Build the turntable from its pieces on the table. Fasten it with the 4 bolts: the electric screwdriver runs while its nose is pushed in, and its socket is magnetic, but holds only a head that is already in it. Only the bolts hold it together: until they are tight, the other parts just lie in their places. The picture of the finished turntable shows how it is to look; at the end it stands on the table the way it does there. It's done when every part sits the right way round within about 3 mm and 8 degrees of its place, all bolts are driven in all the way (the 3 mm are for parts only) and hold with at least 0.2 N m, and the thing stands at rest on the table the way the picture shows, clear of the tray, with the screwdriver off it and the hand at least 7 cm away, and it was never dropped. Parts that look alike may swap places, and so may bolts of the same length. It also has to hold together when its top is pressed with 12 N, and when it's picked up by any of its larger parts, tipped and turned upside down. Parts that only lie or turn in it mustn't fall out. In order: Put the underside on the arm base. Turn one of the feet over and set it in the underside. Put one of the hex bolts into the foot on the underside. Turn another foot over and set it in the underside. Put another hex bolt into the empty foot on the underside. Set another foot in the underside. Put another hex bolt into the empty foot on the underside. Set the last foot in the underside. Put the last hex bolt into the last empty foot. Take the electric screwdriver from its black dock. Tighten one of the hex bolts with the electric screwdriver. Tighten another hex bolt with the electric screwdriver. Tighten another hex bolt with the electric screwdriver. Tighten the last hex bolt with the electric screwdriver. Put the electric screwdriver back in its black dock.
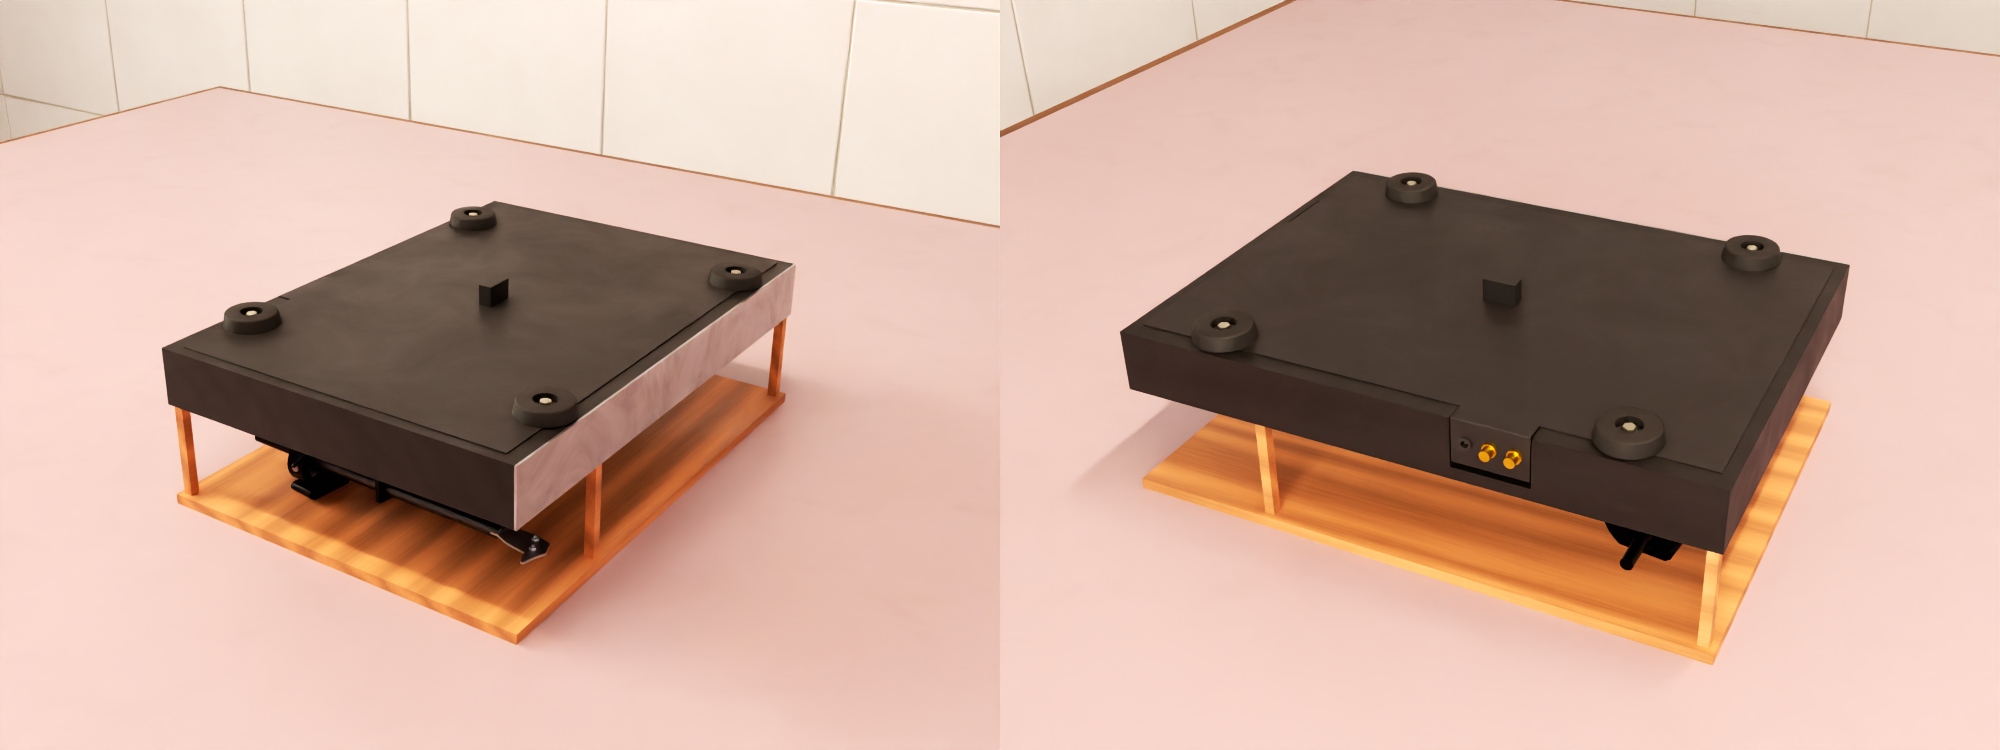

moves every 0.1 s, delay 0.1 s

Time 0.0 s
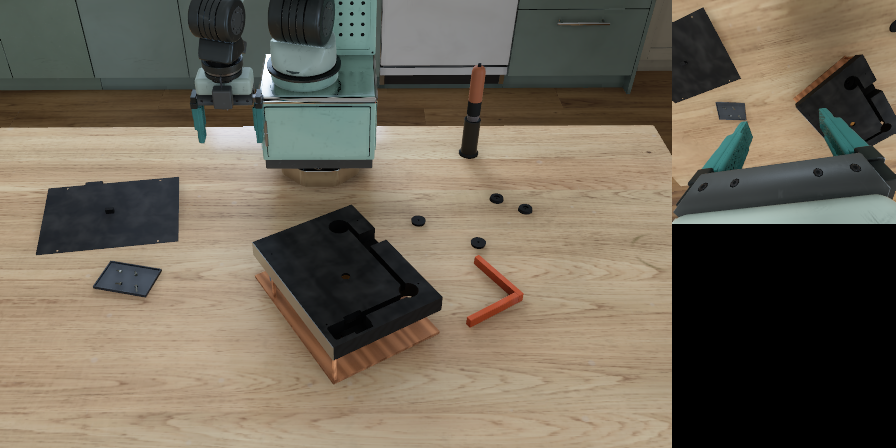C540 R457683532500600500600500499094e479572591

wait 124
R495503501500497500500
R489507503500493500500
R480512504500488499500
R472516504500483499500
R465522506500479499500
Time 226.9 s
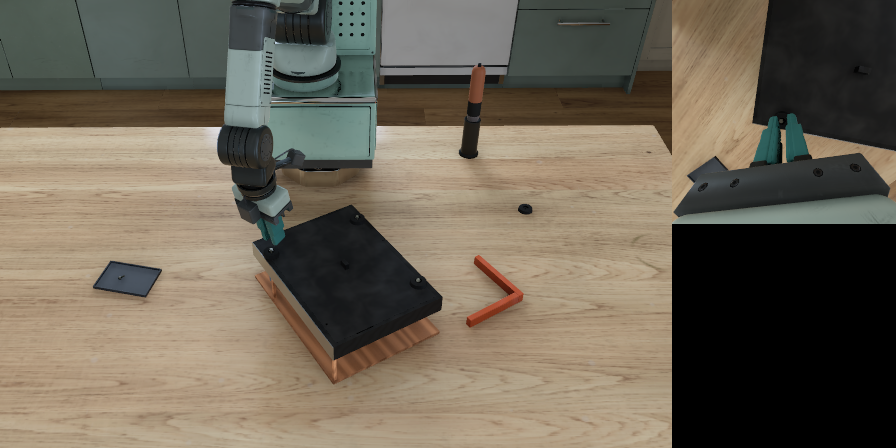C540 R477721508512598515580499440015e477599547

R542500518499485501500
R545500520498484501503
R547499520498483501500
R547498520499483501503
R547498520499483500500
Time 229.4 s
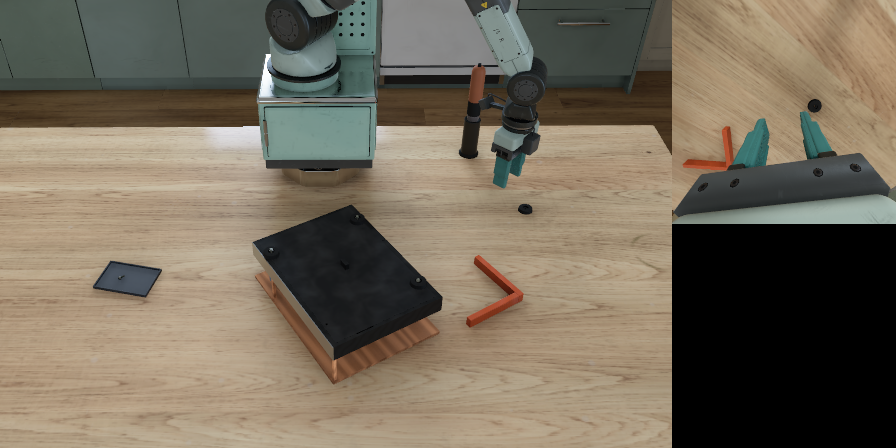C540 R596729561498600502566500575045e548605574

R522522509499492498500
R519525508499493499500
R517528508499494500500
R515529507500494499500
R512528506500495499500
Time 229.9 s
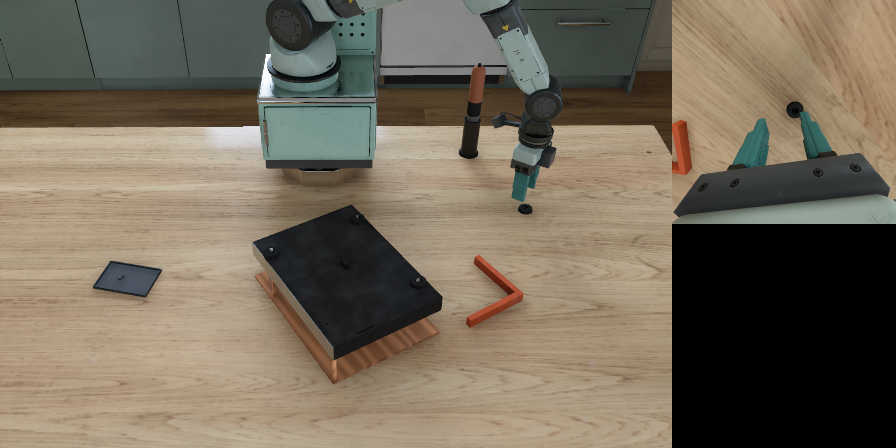C540 R607742566499600500555501583045e558617575

R509523505500496499500
R506515503
R503508501
hold
hold
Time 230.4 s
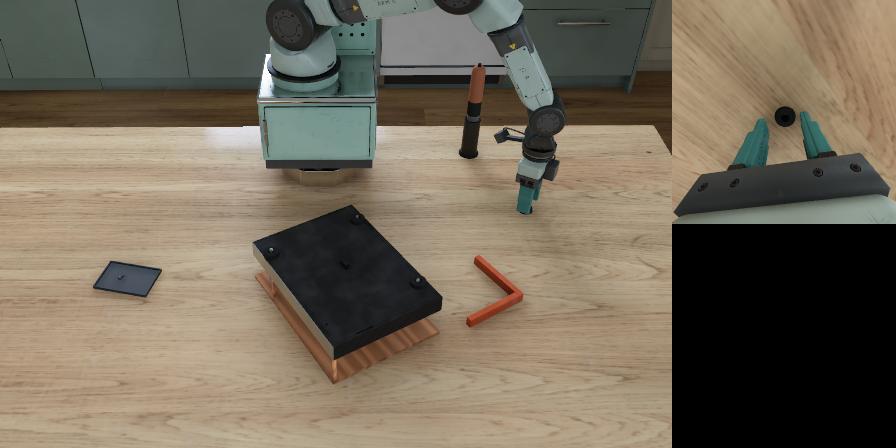C540 R610751567500600500551500586045e563626575

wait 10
R501501500
R502503500
R502505501
R501506501
R501506501
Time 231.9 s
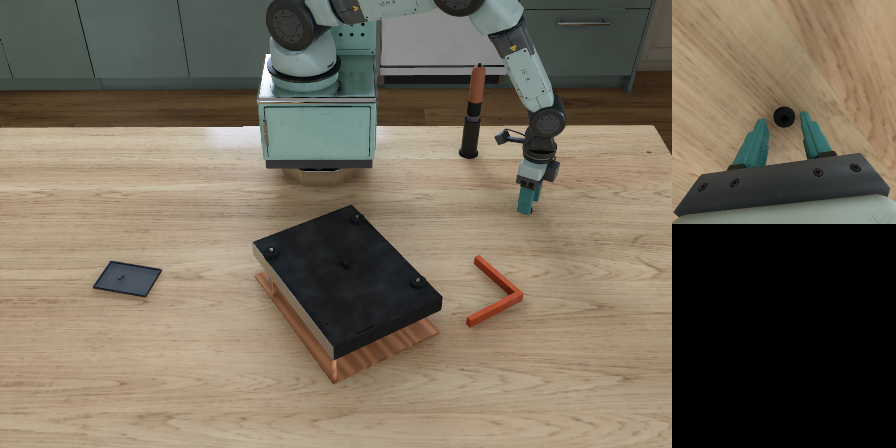C540 R611752568500600500551500586045e564627576

R500506500
R500505500
R500504500
R500503500
R500502500
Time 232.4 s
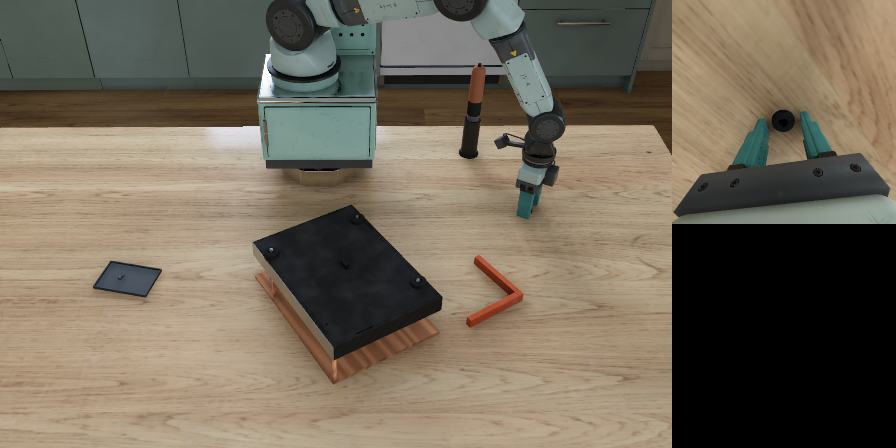C540 R611755568500600500551500586045e565630576

R500501500
R500500500
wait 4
R500500500500500500483
hold
hold
hold
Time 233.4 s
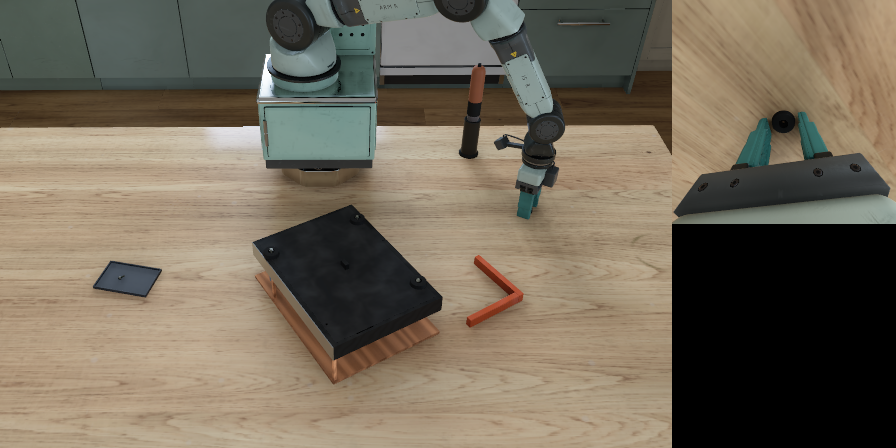C540 R611755568500600500551500586033e565630576

hold
hold
R500500500500500500496
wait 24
R499493499
R499483498
R495473495500501500500
R490466491500502500500
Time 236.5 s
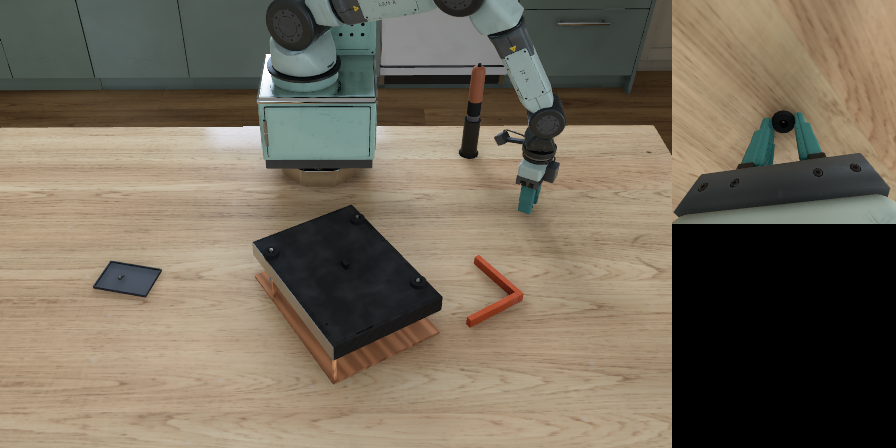C540 R610751567500600500551500586031e564627576

R485459487500503500500
R482454485500503501500
R478456479501504501500
R474461473501505500500
R470471468500505500500
